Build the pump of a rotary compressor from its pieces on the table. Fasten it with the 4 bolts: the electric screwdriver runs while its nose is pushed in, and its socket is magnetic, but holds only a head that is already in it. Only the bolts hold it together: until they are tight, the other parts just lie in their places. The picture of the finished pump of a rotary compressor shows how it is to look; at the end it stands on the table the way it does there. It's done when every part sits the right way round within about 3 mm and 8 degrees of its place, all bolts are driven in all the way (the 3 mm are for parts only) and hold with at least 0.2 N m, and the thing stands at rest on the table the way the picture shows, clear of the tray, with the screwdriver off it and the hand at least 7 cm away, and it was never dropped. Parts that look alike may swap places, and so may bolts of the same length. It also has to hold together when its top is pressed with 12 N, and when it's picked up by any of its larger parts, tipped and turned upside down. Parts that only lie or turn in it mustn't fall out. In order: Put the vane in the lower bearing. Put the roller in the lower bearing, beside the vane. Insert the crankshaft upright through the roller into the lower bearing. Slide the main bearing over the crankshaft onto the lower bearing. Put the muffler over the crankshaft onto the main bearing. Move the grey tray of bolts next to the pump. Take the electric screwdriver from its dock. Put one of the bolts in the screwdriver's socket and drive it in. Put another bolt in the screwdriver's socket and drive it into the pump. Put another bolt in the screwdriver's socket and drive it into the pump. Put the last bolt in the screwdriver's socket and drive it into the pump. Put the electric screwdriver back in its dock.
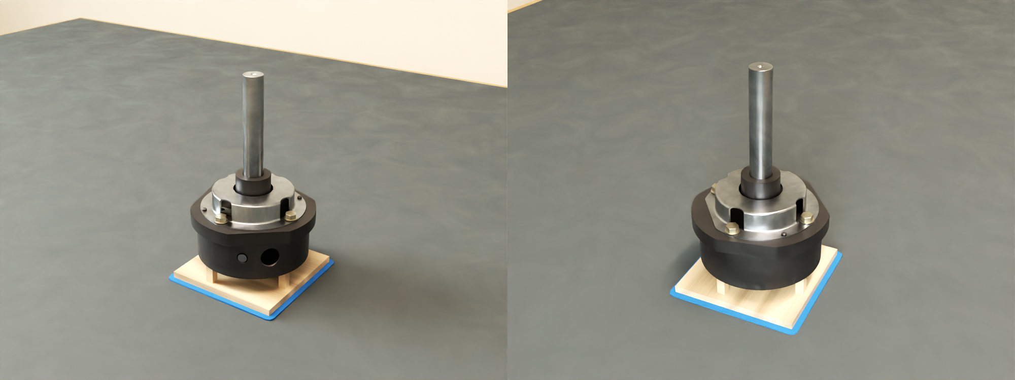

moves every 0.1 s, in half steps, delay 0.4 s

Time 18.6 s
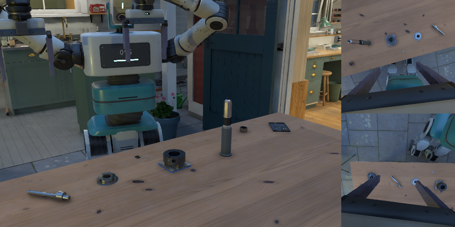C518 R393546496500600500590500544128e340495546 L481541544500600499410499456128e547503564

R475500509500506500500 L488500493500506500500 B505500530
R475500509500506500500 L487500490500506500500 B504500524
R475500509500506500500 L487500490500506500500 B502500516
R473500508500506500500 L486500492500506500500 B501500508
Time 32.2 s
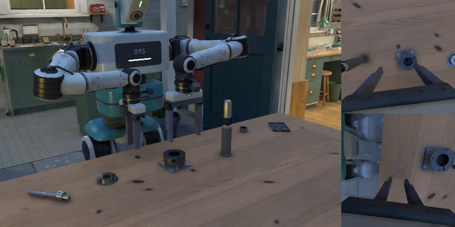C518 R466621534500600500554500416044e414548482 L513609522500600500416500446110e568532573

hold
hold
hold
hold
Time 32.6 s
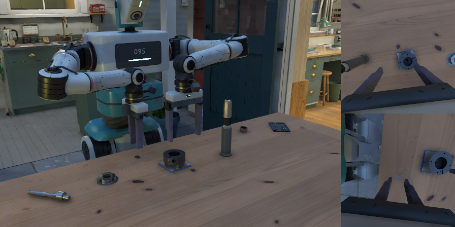C518 R468621534501600500554500416044e414548482 L513609522500600500415500447110e568532573

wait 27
R500502500500502500486
R499502502500508500500
R499502502500516500500
R498506504500524500500
R498508504500534500500
R497508503500546500500
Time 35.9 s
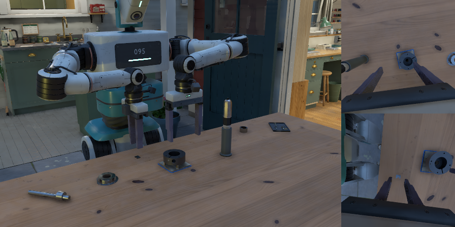C518 R468621534501600500552500415044e413549482 L513609522500600500415500447110e568532573

R497508503500552500500
R497510503500554500500
R497510503500556500500
R497510503498556499500
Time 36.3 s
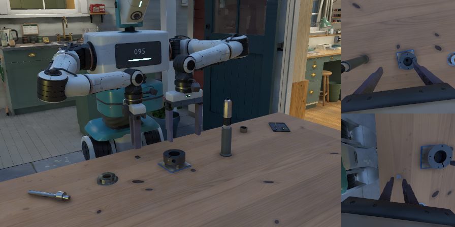C518 R467622535501600500532500405030e413551482 L513609522500600500415500447110e568532573

R498510504498556499500
R498510506500556500500
R498510504500556500500e501512503
R498510504500556500500
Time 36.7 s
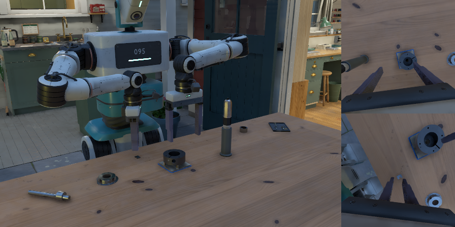C518 R467624536501600500491500400030e413555483 L513609522500600500415500447110e568532573

R500510504500554500500
R498512504500548500500
R497514503500540500500
R497514501500530500500
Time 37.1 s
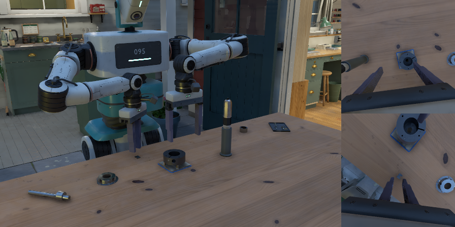C518 R466626536501600499450500413030e413559484 L513609522500600500415500447110e568533573

R499512502500522500500
R499508502500512500500
R500506500
hold
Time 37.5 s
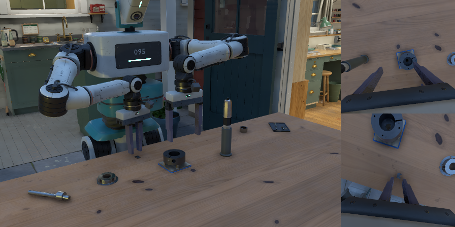C518 R466629537500600499425500433030e412562485 L513609522500600500415500447110e568532573

hold
hold
hold
hold
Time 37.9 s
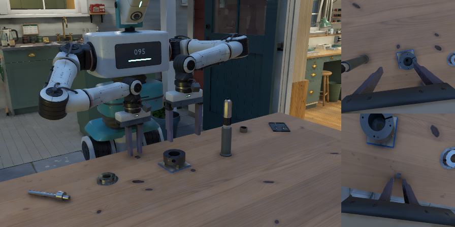C518 R466631537500600499419500442030e411564485 L513609522500600500415500447110e568533573

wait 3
R500500500500498500500
R503502499
R503506499
R501510498
R500508500
R500508500
R502508501
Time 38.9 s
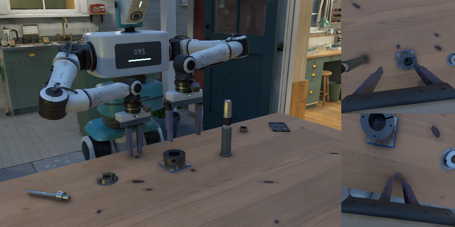C518 R466631537500600499419500441030e411564485 L513609522500600500415500447110e568533573

R502508501
R500510500
R500500500
hold
